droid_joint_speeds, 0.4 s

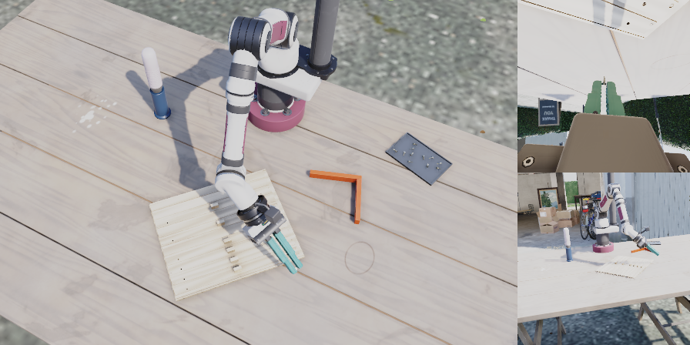R joints -12 48 104 77 49 35, 438 261 72, 19 73 -66, -93 36 12, 6. Camera 862 392 1091, -49 -25 -83, -46 89 0

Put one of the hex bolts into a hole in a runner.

[0.44, 0.22, -0.20, 0.21, 0.31, -0.45, 1.00]
